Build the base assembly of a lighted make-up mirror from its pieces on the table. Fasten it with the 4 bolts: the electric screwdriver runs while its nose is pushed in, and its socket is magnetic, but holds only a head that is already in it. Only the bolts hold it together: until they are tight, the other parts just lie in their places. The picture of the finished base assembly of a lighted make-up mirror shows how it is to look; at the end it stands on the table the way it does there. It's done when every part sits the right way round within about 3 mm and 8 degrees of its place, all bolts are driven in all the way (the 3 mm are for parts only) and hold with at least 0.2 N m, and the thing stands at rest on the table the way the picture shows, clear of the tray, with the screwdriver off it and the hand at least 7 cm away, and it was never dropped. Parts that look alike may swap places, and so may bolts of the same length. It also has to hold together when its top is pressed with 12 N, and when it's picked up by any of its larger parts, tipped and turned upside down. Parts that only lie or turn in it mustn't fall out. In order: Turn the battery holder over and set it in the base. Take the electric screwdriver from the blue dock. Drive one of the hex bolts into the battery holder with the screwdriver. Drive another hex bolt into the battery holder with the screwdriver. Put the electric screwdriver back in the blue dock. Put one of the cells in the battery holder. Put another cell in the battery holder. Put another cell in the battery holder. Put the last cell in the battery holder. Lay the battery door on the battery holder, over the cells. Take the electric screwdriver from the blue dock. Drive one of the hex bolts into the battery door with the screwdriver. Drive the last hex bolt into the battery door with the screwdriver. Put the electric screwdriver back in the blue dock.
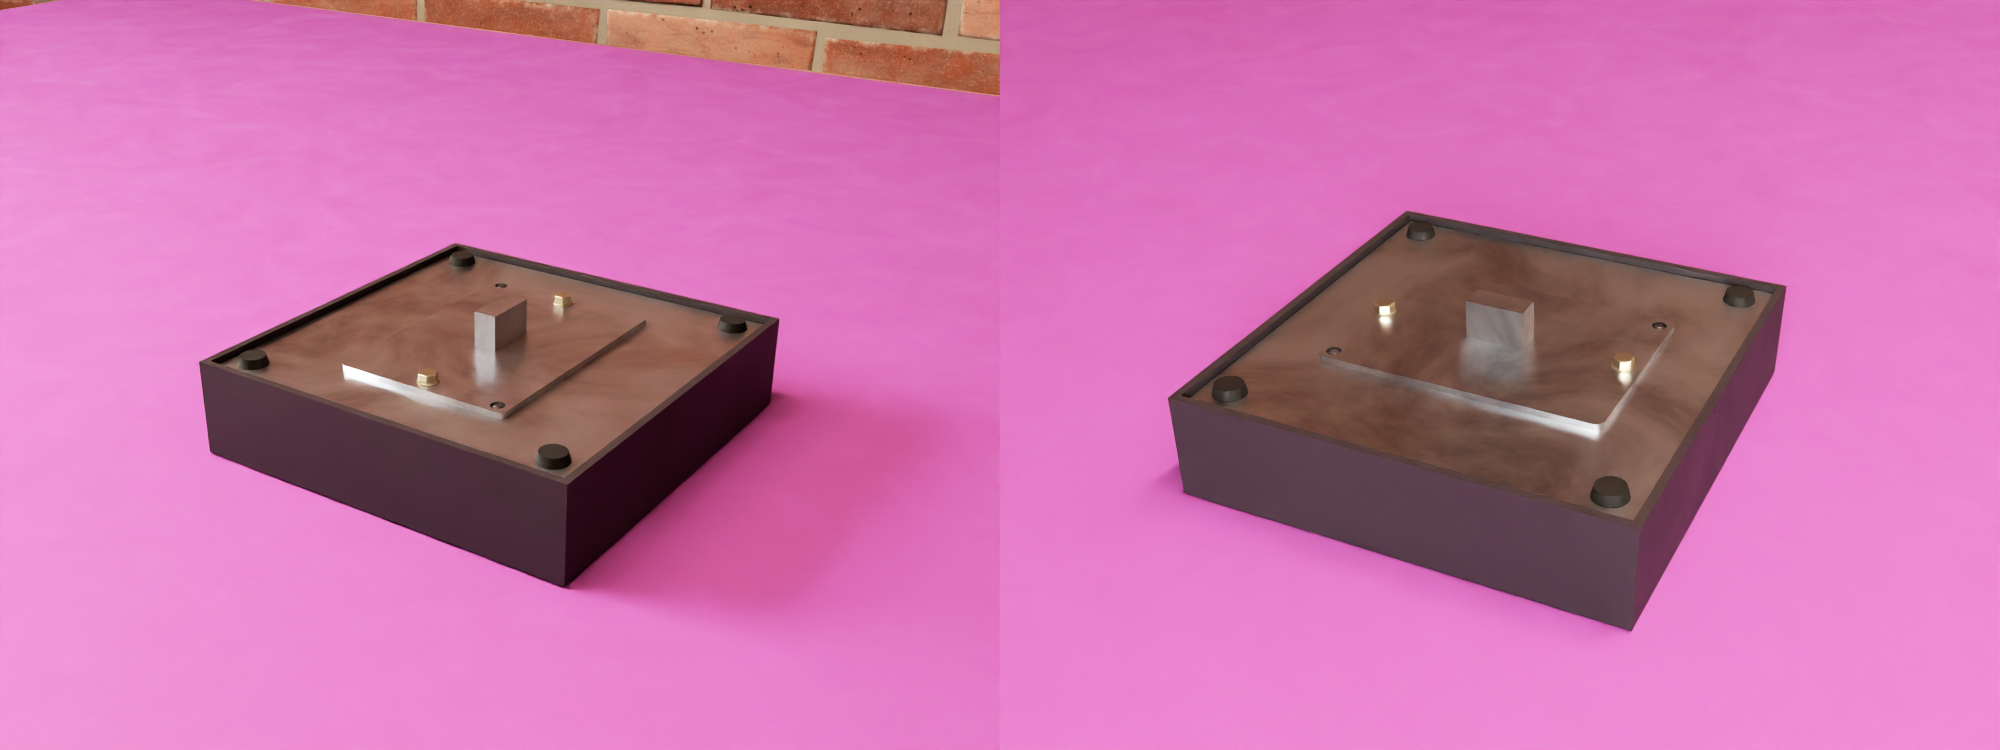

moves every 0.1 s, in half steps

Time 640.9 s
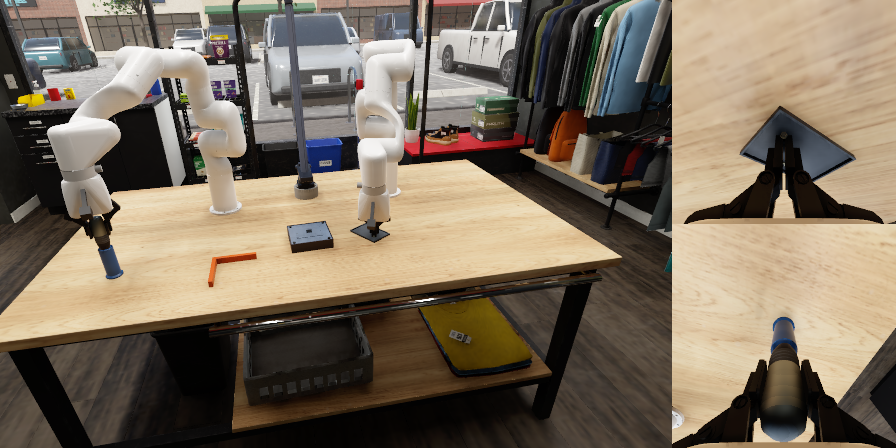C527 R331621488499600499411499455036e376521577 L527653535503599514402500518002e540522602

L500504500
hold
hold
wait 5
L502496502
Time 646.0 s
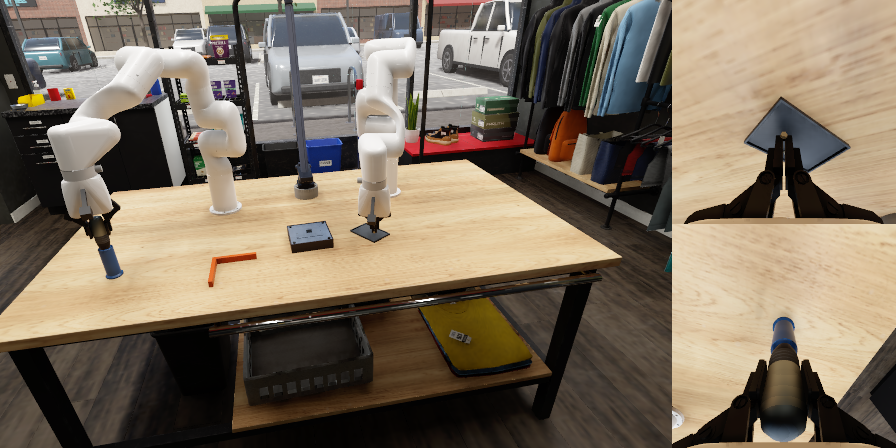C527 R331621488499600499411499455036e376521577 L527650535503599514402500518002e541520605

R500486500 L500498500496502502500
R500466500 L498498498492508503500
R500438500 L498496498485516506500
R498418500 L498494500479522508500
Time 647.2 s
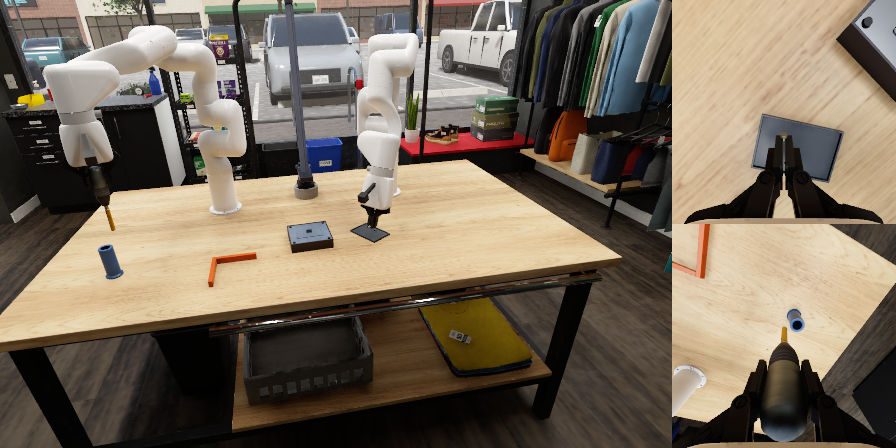C527 R342587492499600499418499443036e381517591 L525646535479595476420498560002e545517618

R590498524500468500500 L496498504482524516500
R594500526500466500500 L492494501482524518500
R598500527500464500500 L492494501482526520500
R602502527500464500500 L492494501482528520500
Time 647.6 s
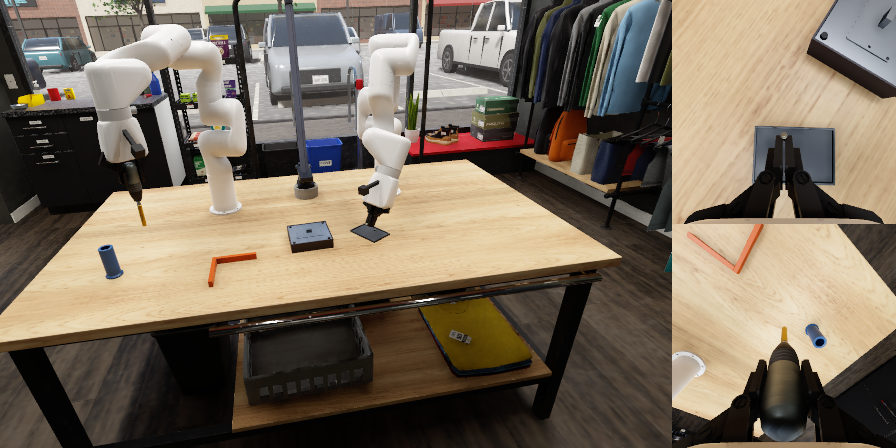C527 R363587497499600499435499424036e384516602 L524645535461587468433498574002e546517619

R604500527500464498500 L494494503481528522500
R604500525502464498500 L494492503483528524500
R604504523502462500500 L496494504485528525500
R604504521500462500500 L493494505487528525500
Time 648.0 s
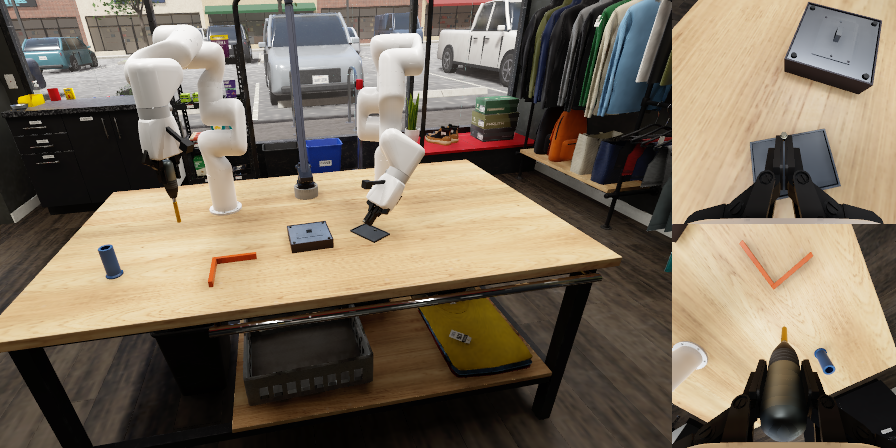C527 R386588503499600500459499409036e386517610 L522644536441574468450498587002e548517617

R598502521500464500500 L491494507489528527500
R600504523500464498500 L491496507491526527500
R606508526500464498500 L491496505491528527500
R604506525500466500500 L493498507493528527500
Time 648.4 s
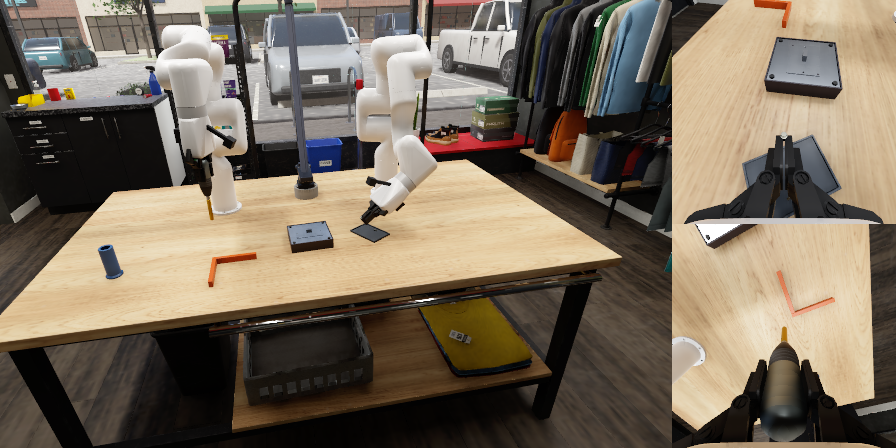C527 R405589508500600499482499402036e385517613 L520642537425561474466498594002e548519608

R608508528500464500500 L493498507495528528500
R602506527500464500500 L487498507495526526500
R598508527500464498500 L483500504496520522500
R599508529500464498500 L477504506496516516500
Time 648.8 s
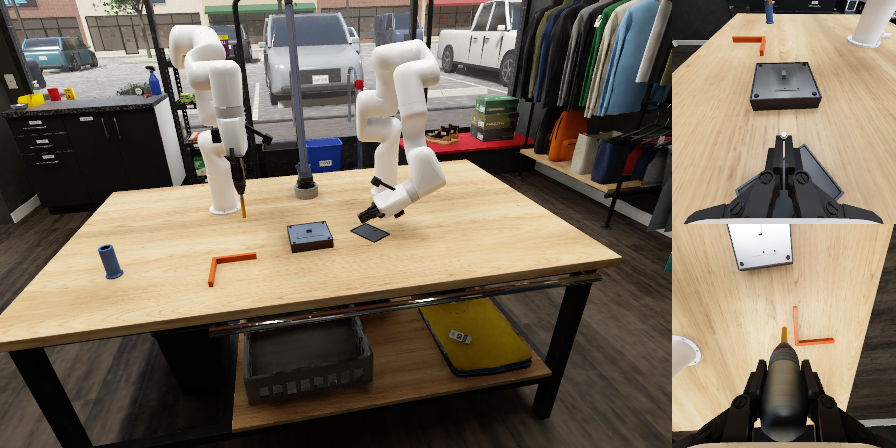C527 R430591514500600499513499401036e386517611 L517642538410542488487499599002e549525595

R599508531500464500500 L468504502497512512500
R597508529500464500500 L454504493
R598508525500464500500 L449504490500502502500
R602508527500462500500 L451504489
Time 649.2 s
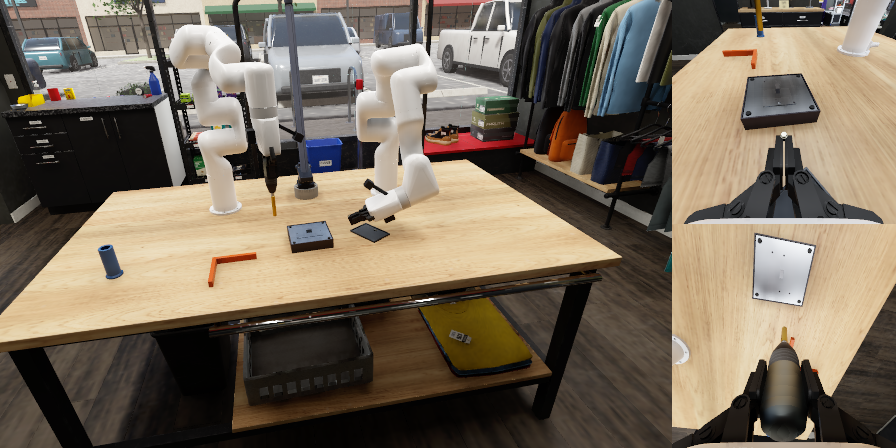C527 R453594521500600500540500408036e388517605 L508642537407537493493500600002e547527590

R599504529500464500500 L467504492
R604504527500464498500 L480502498
R602508527500464498500 L496500500
R598508525500464500500
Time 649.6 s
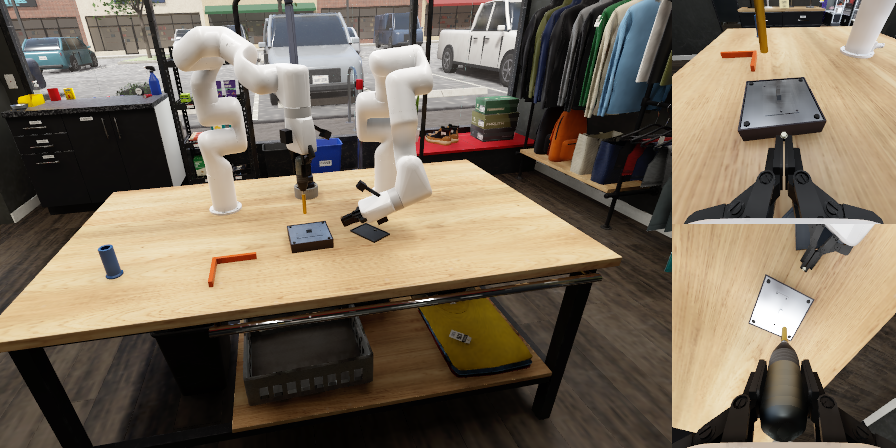C527 R475595527500600500564500423036e394517595 L504643536408537493492500600002e545527590

R594506526500466500500
R590510526500466498500
R582512525500468498500
R556512518498478500500
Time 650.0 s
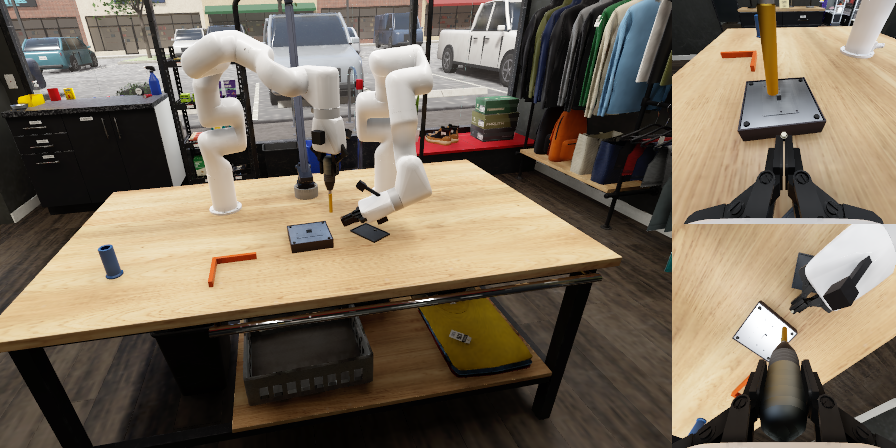C527 R494598533500600500581500442036e402520585 L504643536408537493492500600002e545527590

R535506508498486500500
R516502504
hold
R500498500500500498500
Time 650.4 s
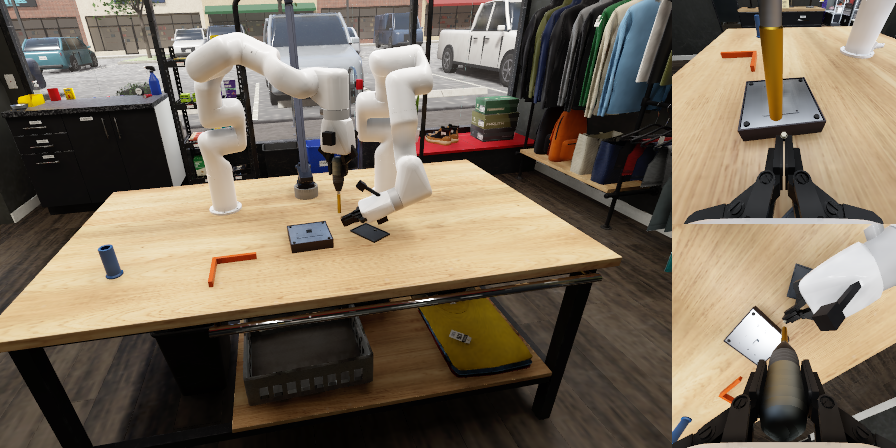C527 R499599534500600500585500447036e405521582 L504643536408537493492500600002e545527590

hold
hold
hold
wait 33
R502500500
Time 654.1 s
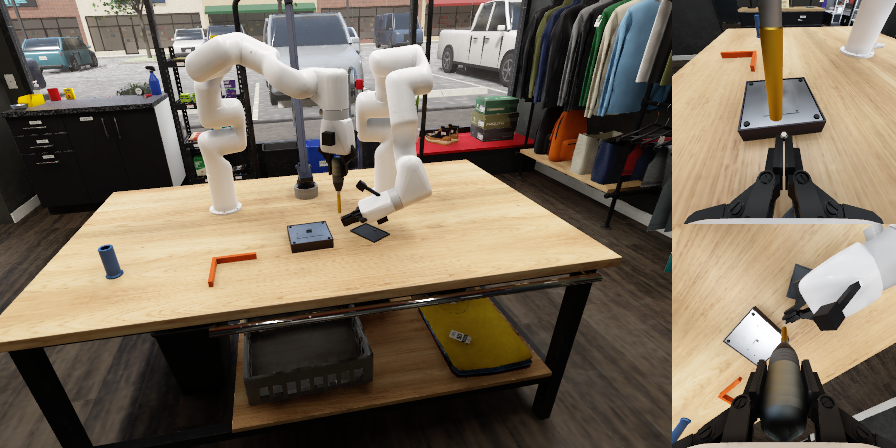C527 R499599534501600500585499447036e404521583 L504643536408537493492500600002e545527590

R504504502
R506506505
R503508506
R503508506
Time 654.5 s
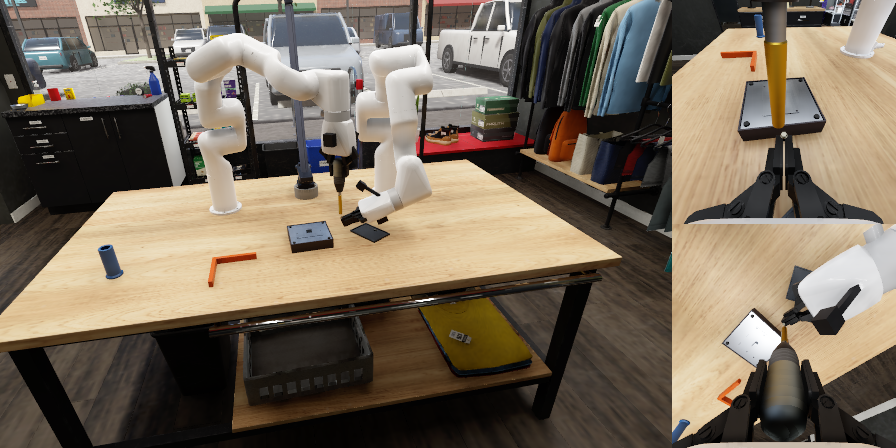C527 R500601535500600500585499447036e405522582 L504643536408537493492500600002e545527590

R501508506
R503508506
R502508504
R502508502
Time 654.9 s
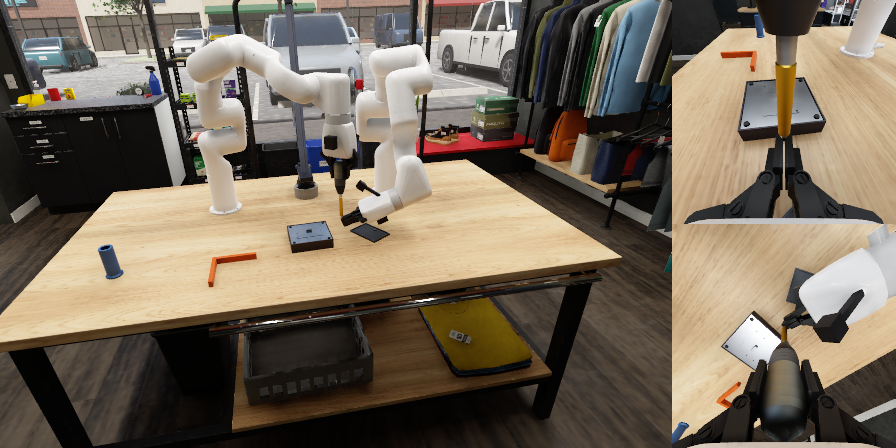C527 R500603536500600500585499447036e405522582 L504643536408537493492500600002e545527590

R500510498
R500510498
R500496500
hold
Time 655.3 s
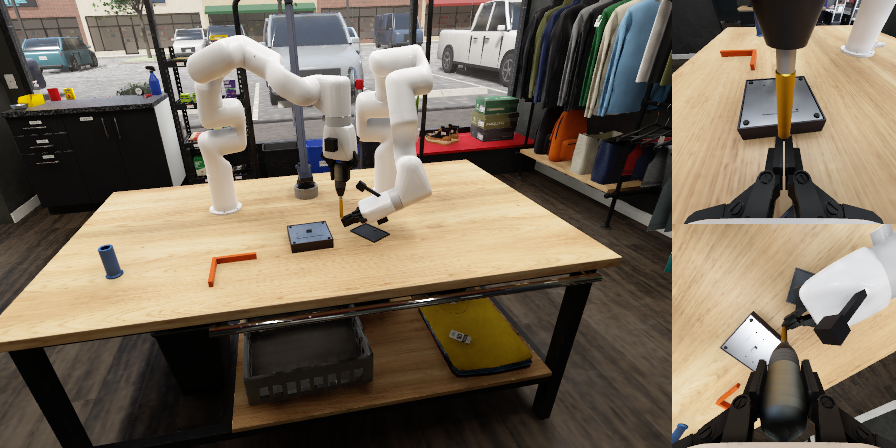C527 R500604536500600500585500447036e405522582 L503643536408538493492500600002e545527590

hold
hold
R500498500
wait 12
R500500500
R500500500500498500500
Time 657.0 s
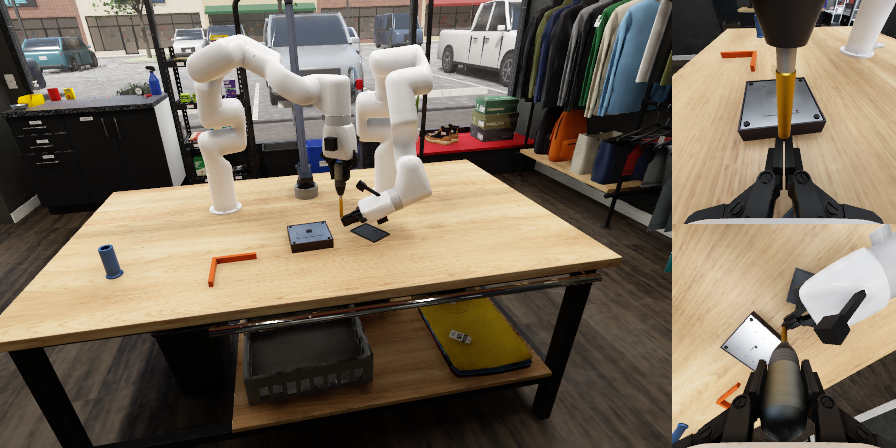C527 R501604536500600500585499447036e405522582 L504643536408537493492500600002e545527590

R500500500500492500500
R502500500500486500500
R502502500500482500500
R500500500500482500500 L500498500
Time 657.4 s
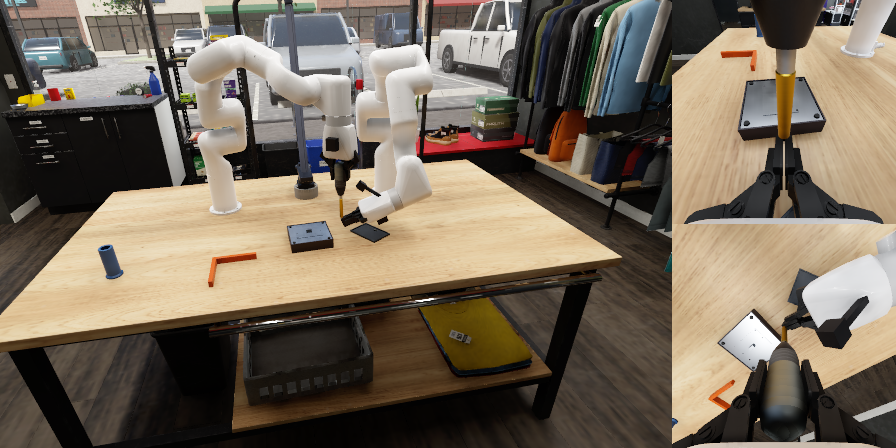C527 R501604536500600500589500455036e406522581 L504643536408538493492500600002e545527590

R500500502500482500500
R498500502500482500500
R498502502500482500500
R498500500500482498500
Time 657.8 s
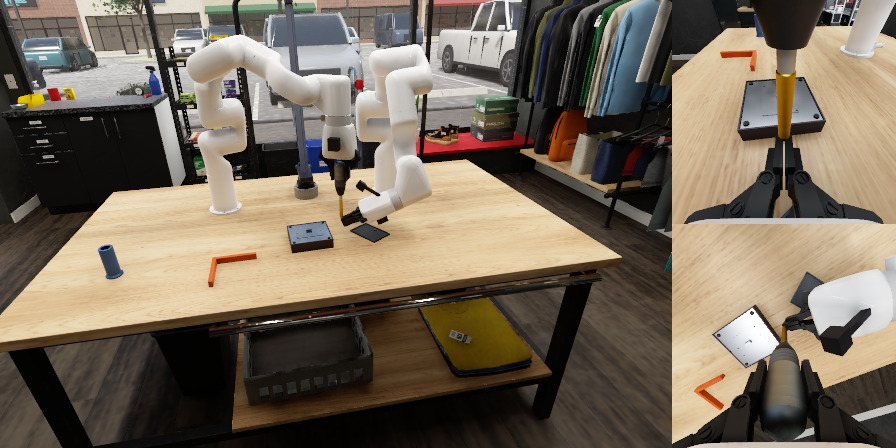C527 R500604536500600499595500468036e405522582 L504643536408538493492500600002e545527590

R498500498502482500500
R500500498502482500500
R500500498500482500500
R500498500500482500500
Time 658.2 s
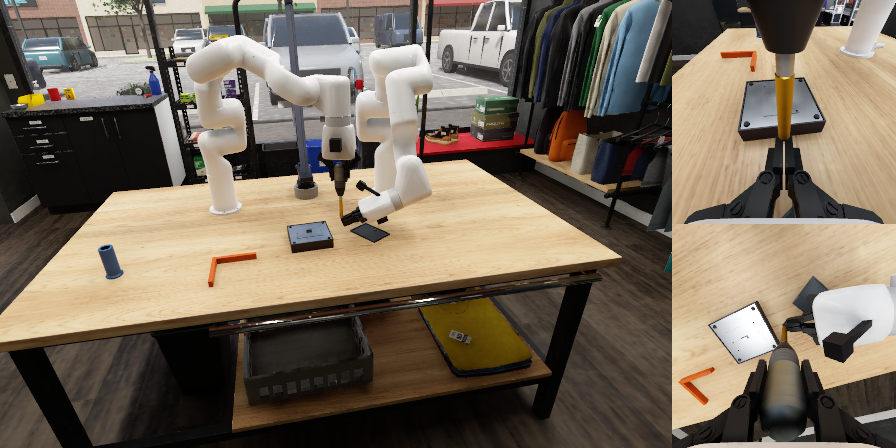C527 R500604536500600500598500482036e405522581 L504643536408537493492500600002e545527590

R500498500500482500500
R500500500500484500500
R502500502500490500500
hold
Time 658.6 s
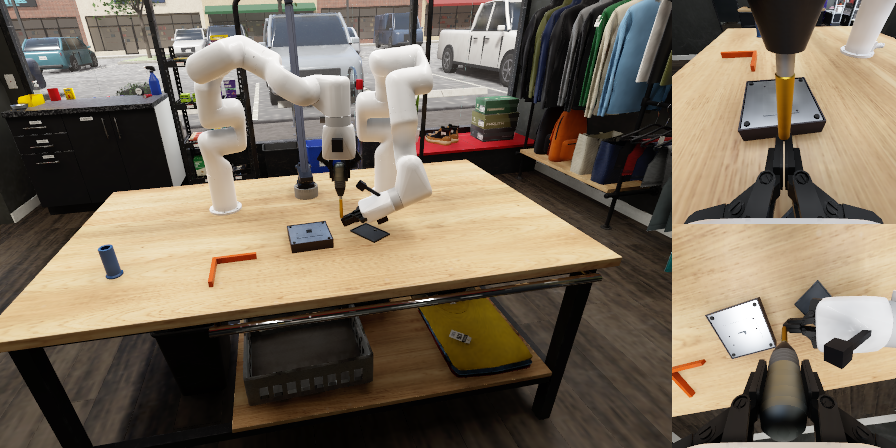C527 R500604536500600500600500493036e405522581 L504643536408538493492500600002e545527590

hold
hold
R500498500
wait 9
R500496502
hold
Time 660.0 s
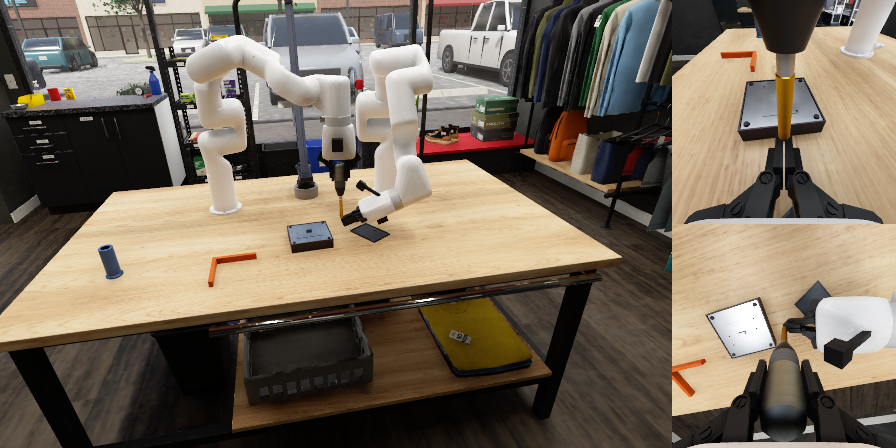C527 R500604536500600500600500493036e405522581 L504643536407537493492500600002e545527590

hold
R500496500
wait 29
R500498502
hold
L500502500500500500514
L500502500500500500504
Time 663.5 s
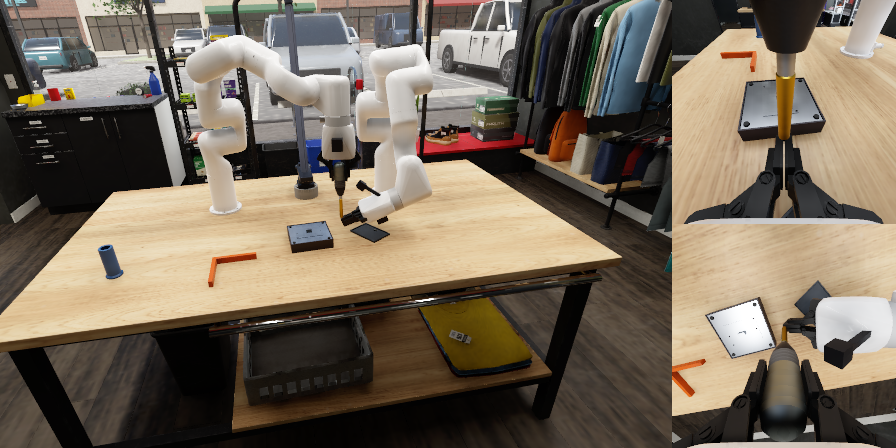C527 R500604536500600500600500493036e405522582 L504643536407537493492500600003e545527590

hold
hold
hold
hold
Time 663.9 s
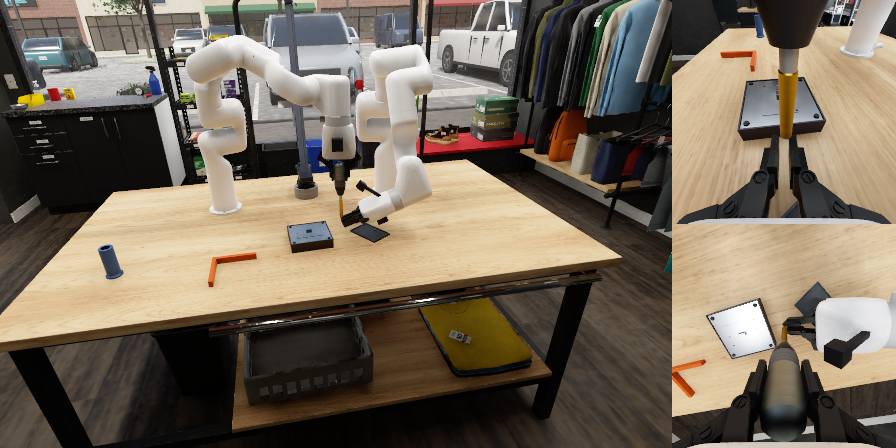C527 R500604537500600500600500493036e405522581 L504643536407537493492500600010e545527590

hold
hold
hold
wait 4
R500496500
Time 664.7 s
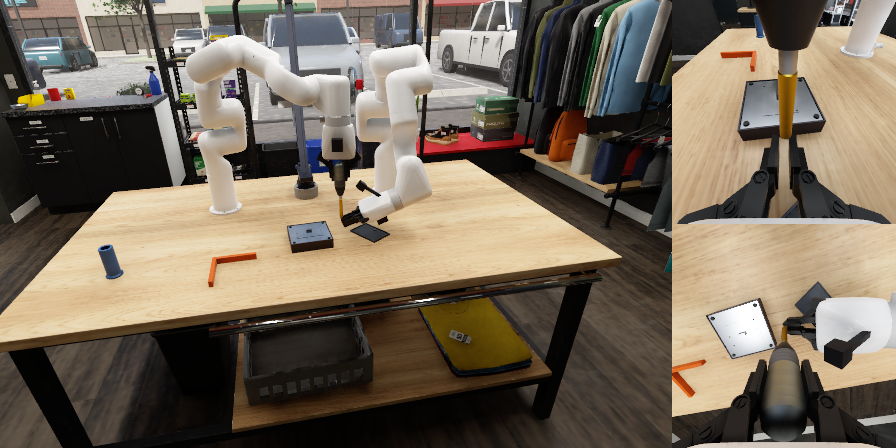C527 R500604537500600500600500493036e405522581 L504643536407537493492500600010e545527590

R498486500
R494470497
R475472491498498500500
R449486486500496500500
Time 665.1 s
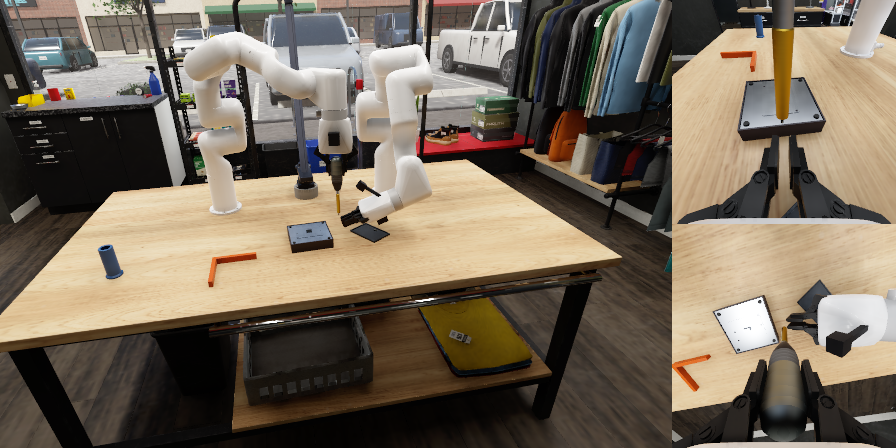C527 R496600536500600500600500494036e403521584 L504643536407537493492500600010e545527590

R423500486502496502500
R413500486500496500500
R409502488500494500500
R403500483500496500500
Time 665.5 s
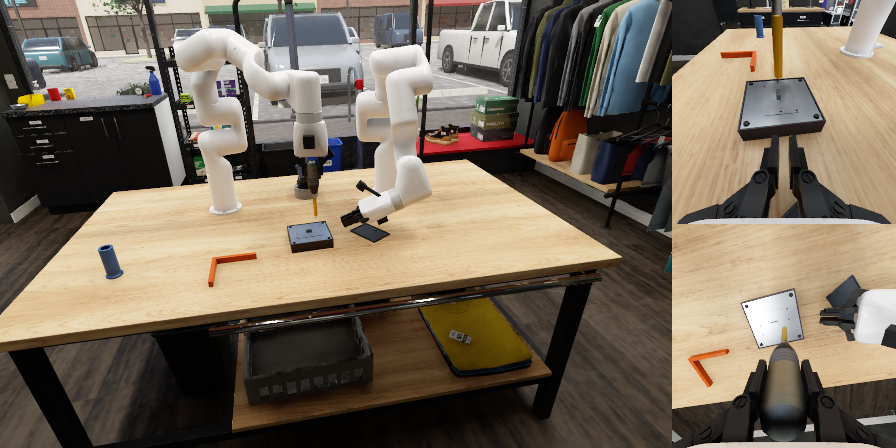C527 R477600532500600500600500498036e395517595 L504643536407537493492500600010e545527590

R419500487500496500500
R435506491500496502500
R456522495
R472534495
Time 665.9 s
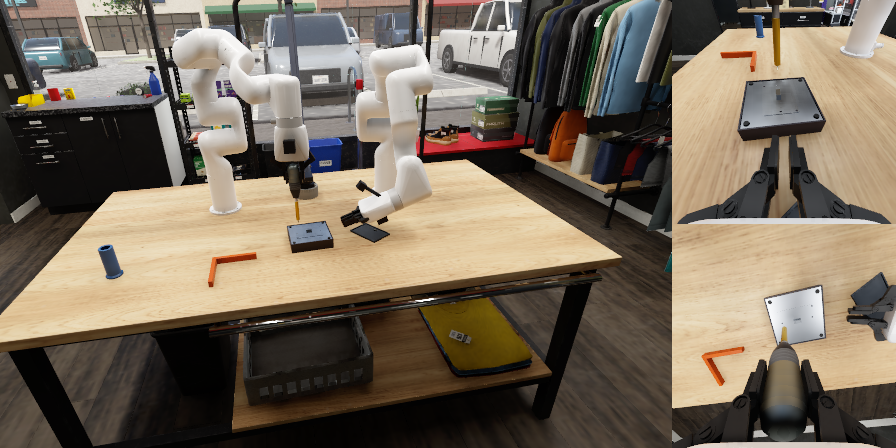C527 R464604530500600500600500500036e390517603 L504643536407537493492500600010e545527590

R486538496500498500500
R496532498
R500520500
R500508500
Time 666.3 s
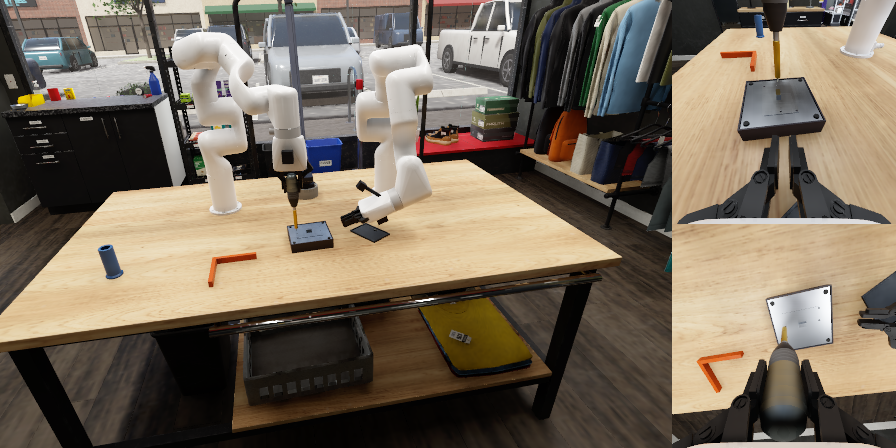C527 R463610530500600500600500501036e391517602 L504643536407537493492500600010e545527590

hold
hold
hold
hold
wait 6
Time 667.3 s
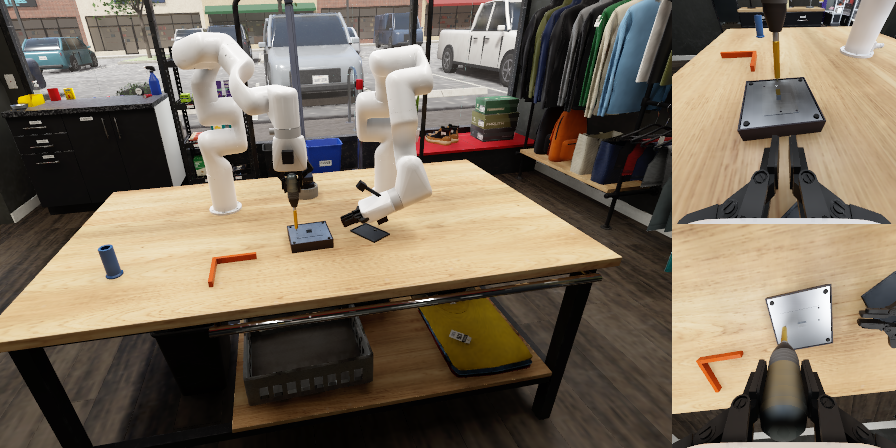C527 R463610530500600500600500501036e391517602 L504643536407537493492500600010e545527590

hold
hold
hold
hold
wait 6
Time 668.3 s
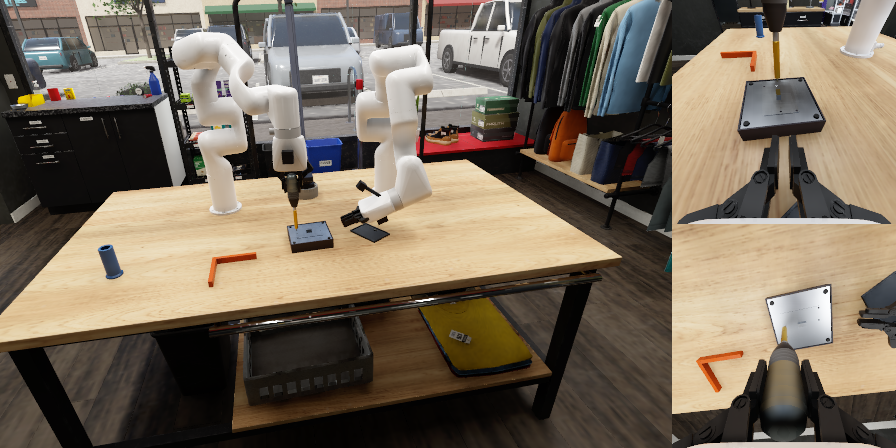C527 R463610530500600500600500501036e391517602 L504643536407537493492500600010e545527590

hold
hold
hold
hold
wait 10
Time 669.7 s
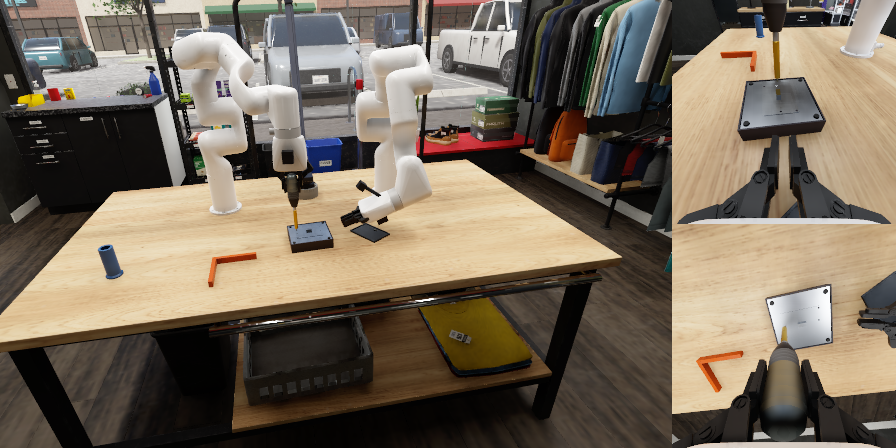C527 R463610530500600500600500501036e391517602 L504643536407537493492500600010e545527590

hold
hold
hold
hold
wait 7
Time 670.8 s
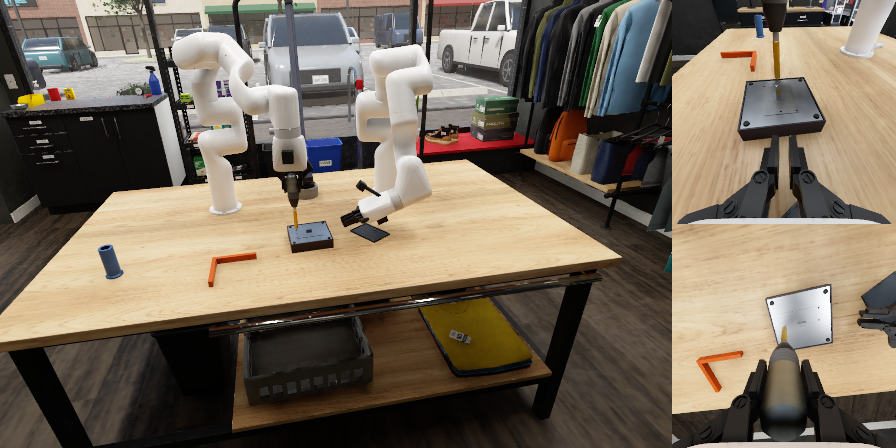C527 R463610530500600500600500501036e391517602 L504643536407537493492500600010e545527590

hold
hold
hold
hold
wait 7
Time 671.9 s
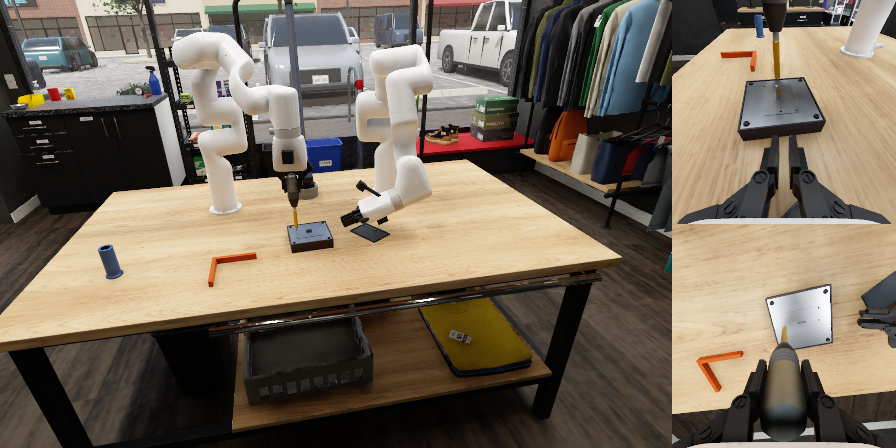C527 R463610530500600500600500501036e391517602 L504643536407537493492500600010e545527590

hold
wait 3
R502504498
R504508498
R502510500
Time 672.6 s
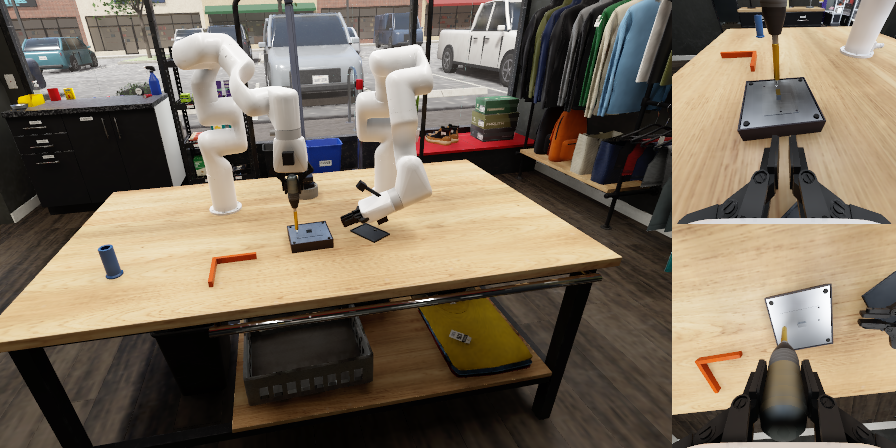C527 R464611530500600500600500501036e391517601 L504643536407537493492500600010e545527590

R502506500
R500508500
R498508500
R500498500
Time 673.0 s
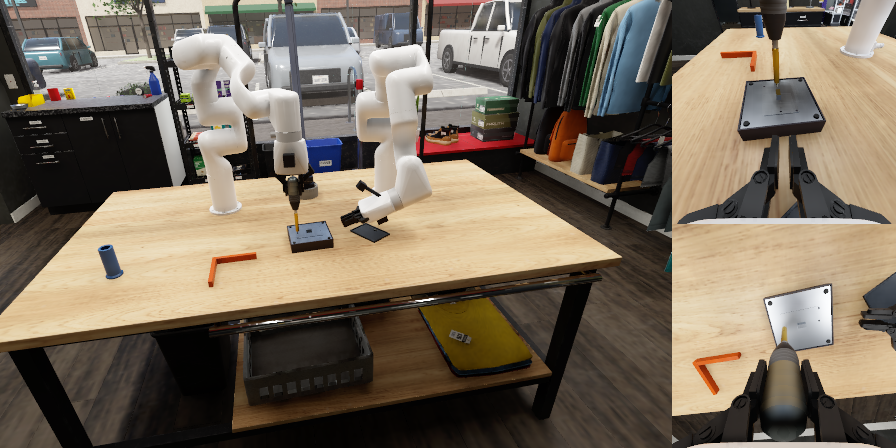C527 R464612530500600500600500501036e392517600 L504643536407537493492500600010e545527590

hold
hold
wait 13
R500500498
hold
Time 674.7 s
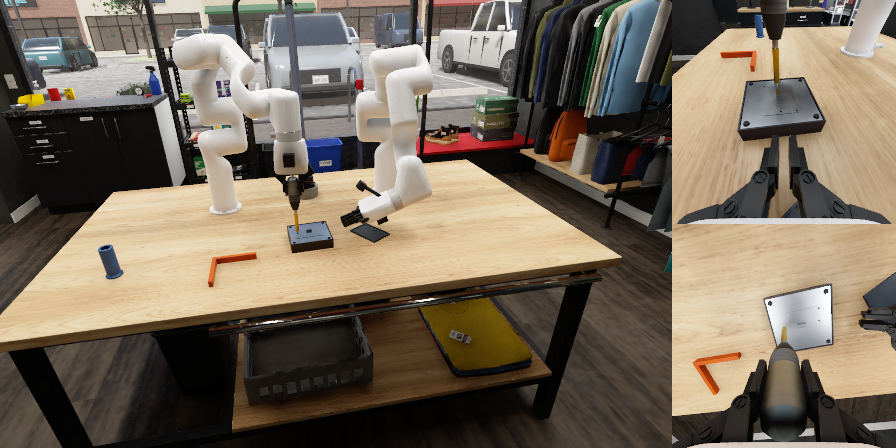C527 R464612530500600500600500501036e392517600 L504643536407537493492500600010e545527590

R498502500
R498506502
R498510500
R500498500
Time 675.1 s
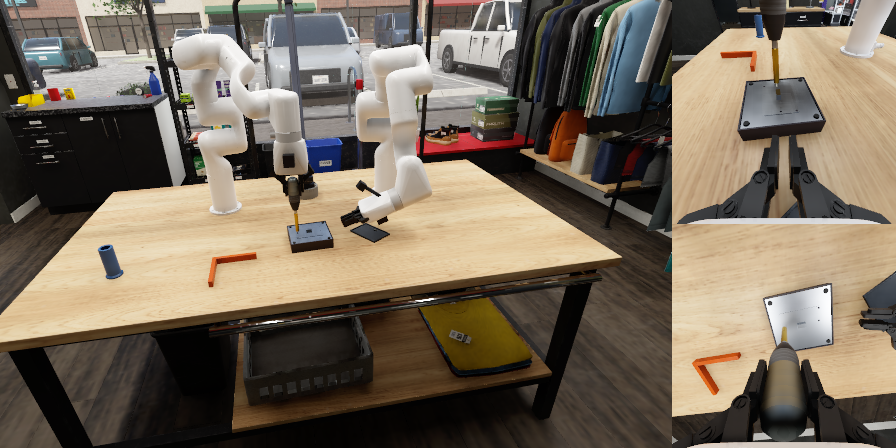C527 R464613529500600500600500501036e392517600 L504643536407537493492500600010e545527590

hold
hold
hold
R500496500
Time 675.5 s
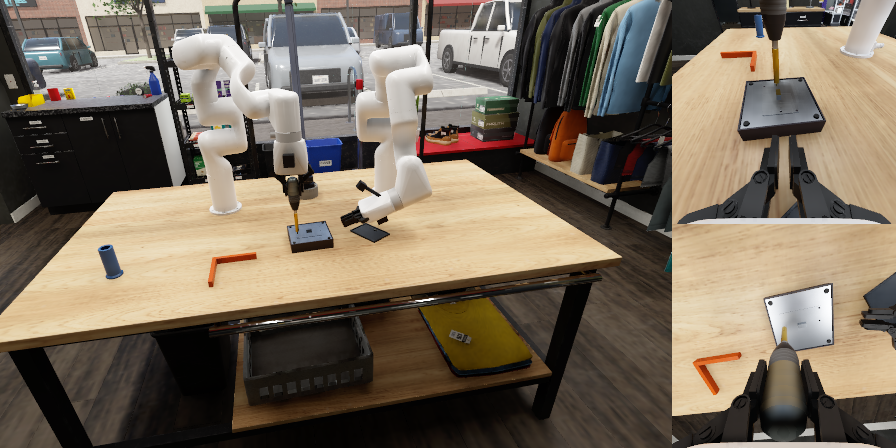C527 R464612530500600500600500501036e392517600 L504643536407537493492500600010e545527590

hold
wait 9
R500500500
hold
R502498500
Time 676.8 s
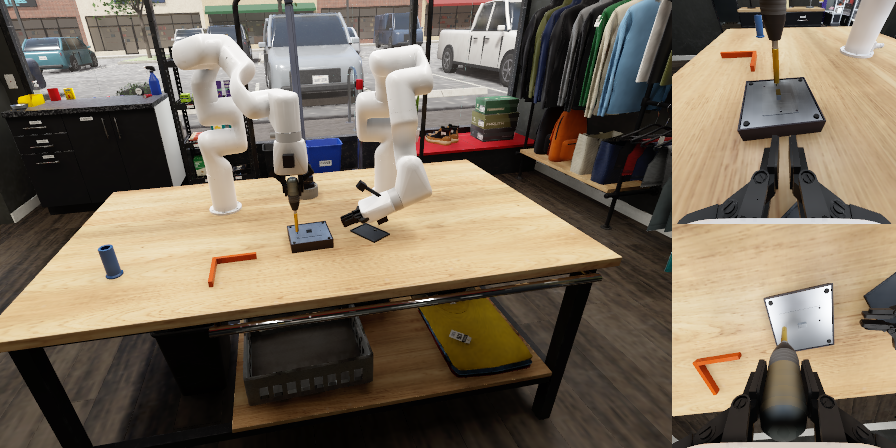C527 R464612529500600500600500501036e392517600 L504643536407537493492500600010e545527590

hold
R504498500
R500500500
hold
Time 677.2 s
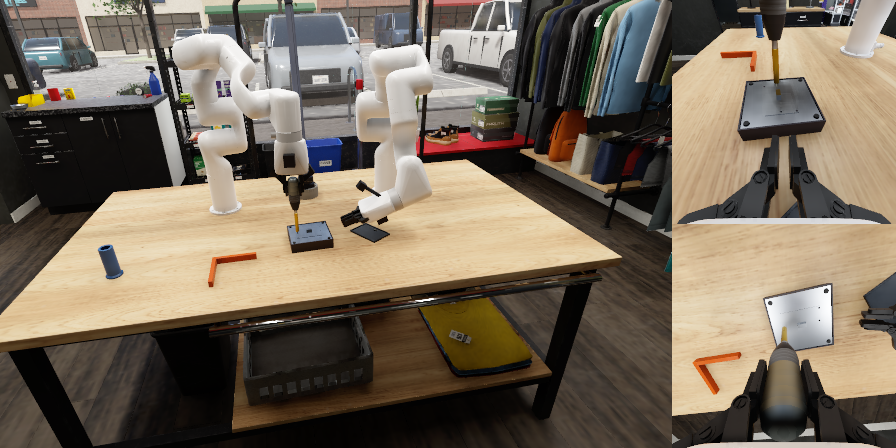C527 R464612529499600500600501501036e392517600 L504643536407537493492500600010e545527590

R498502500
R500504500
R500506500
R500506500
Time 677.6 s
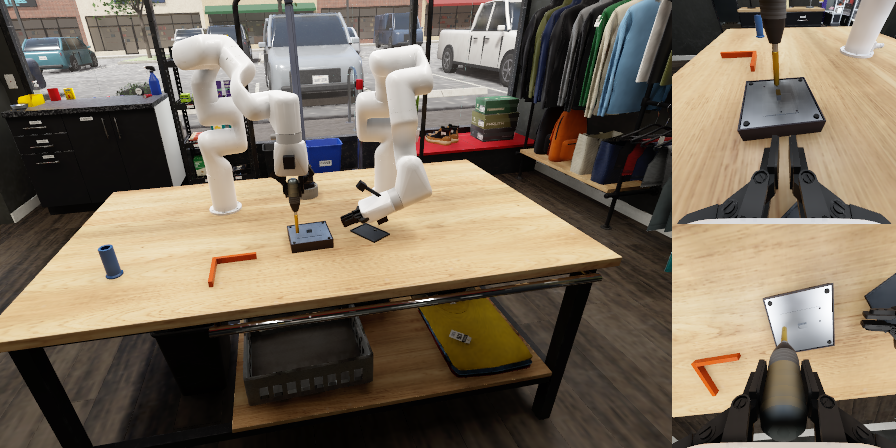C527 R464613529500600500600500501036e392517600 L504643536407537493492500600010e545527590

R500504500
hold
R500498500
hold
hold
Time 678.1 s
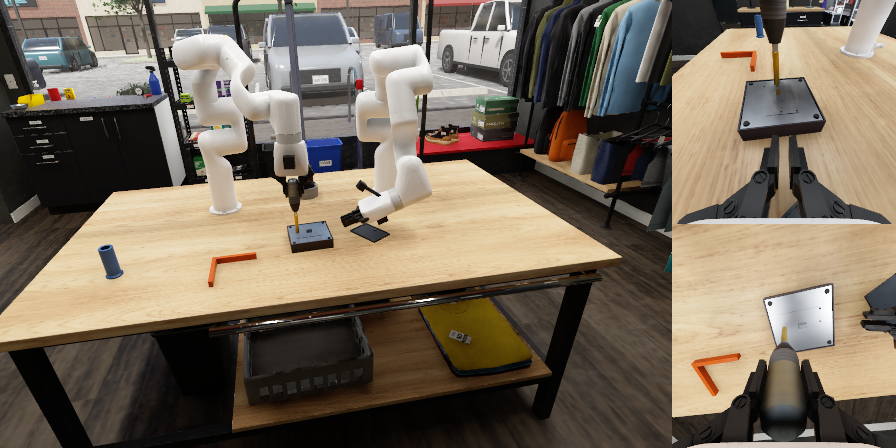C527 R464613529500600500600500501036e392517600 L504643536407537493492500600010e545527590

hold
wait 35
R500500500 L510498501
R500504500 L526494505
R500508500 L546490507500500498500
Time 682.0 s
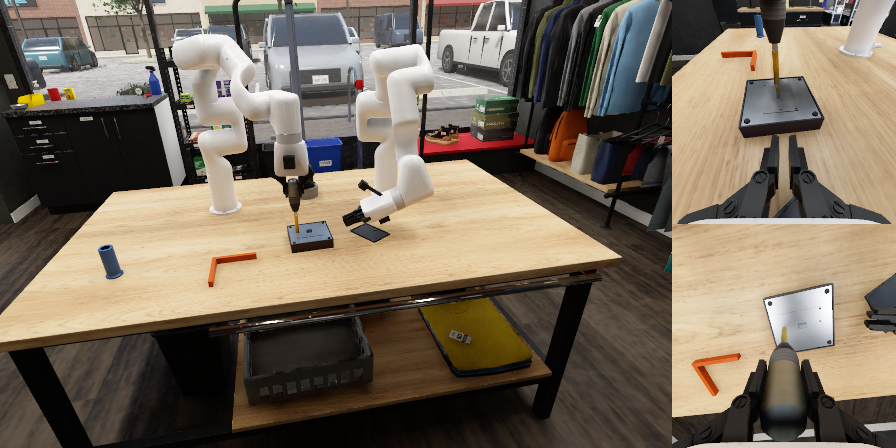C527 R464613529499600500600501501036e392517599 L506642536408537493492500600010e546527591

R498512500 L557490510501498494500
R498514502 L557492508502496486503
R498514502 L537494508505494476500
L519494508507494471500
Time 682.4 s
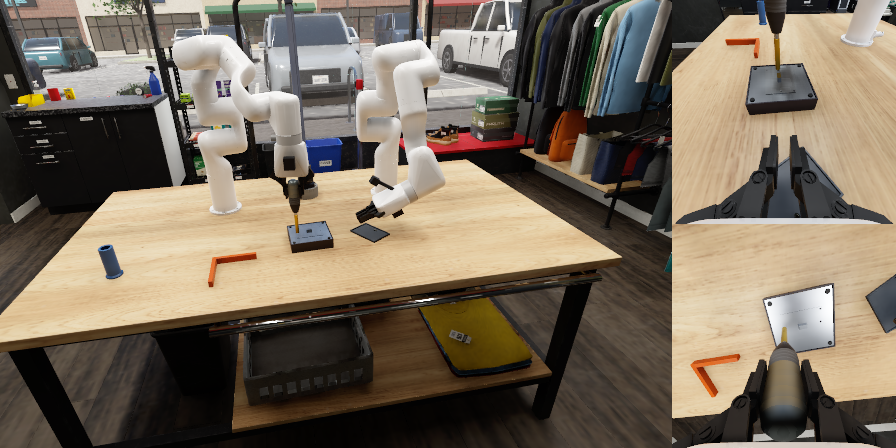C527 R464614529499600501600501501036e392517599 L517641538412547491489499599013e549523598

L515496506508492467494
L515498506506490462500
L513498507506490462500
L513496505506492462500
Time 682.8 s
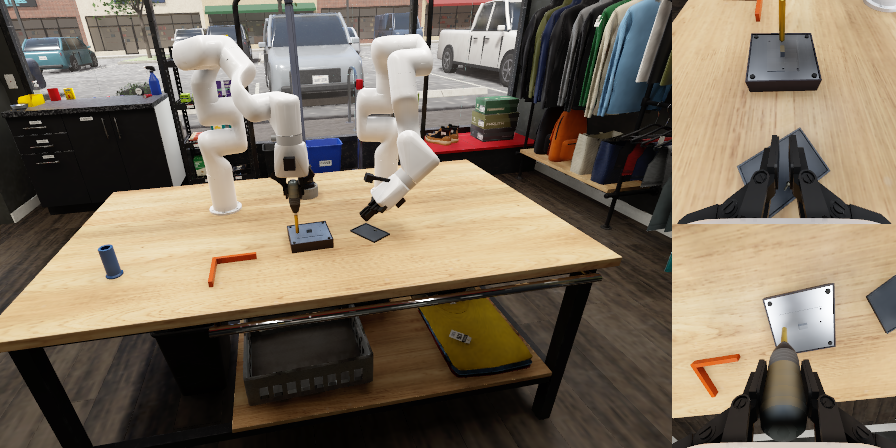C527 R464614529499600500600501501036e392517599 L521640540428568488482498598006e549518613

L513496505506492464500
R498512502 L513498505506490464495
L513502505508490463500
L511502505510492463500
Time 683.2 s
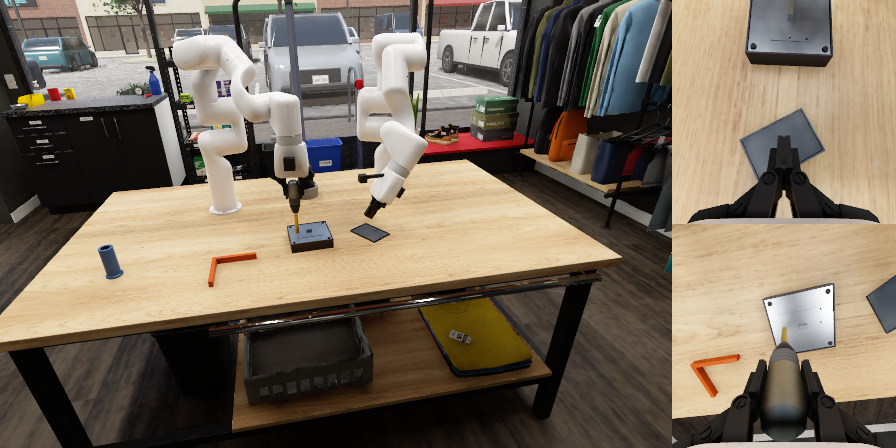C527 R464615529499600501600501501036e392517599 L524640541446583488475498597000e550517624

R500512502 L513506507510492465500
L513510507510490465500
R500512502498500498500 L513512507512490465500
L511512505512492467500
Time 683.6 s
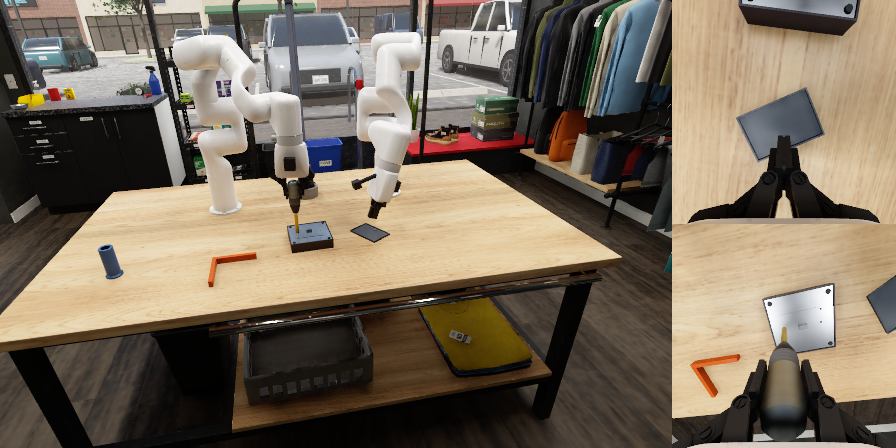C527 R464615529499600500600501501036e392517599 L527641543474596493468498595000e549516626

R500512502 L513514507512492467500
L513514507514490467500
L513514505514490467500
L513514505512490467500
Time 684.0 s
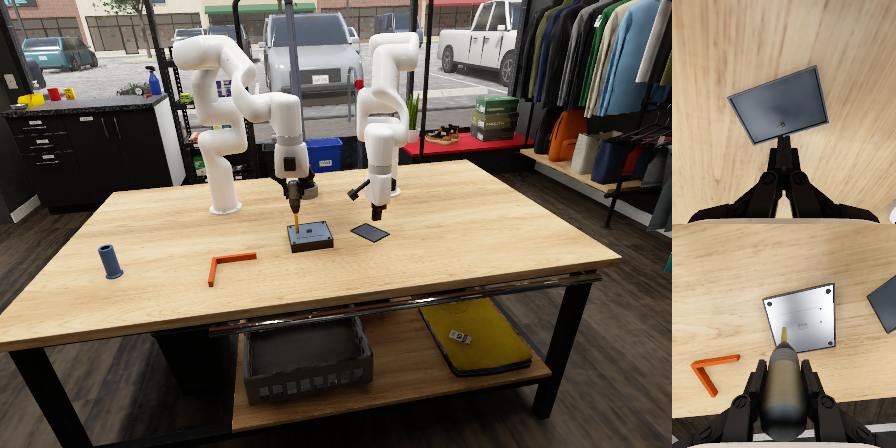C527 R464615529499600500600501501036e392517599 L530645544498600502461498592000e546517622

R500512502 L514510504511492469500
L512508503511494475500
R498512502 L508506503508496481500
L504504502504496486500
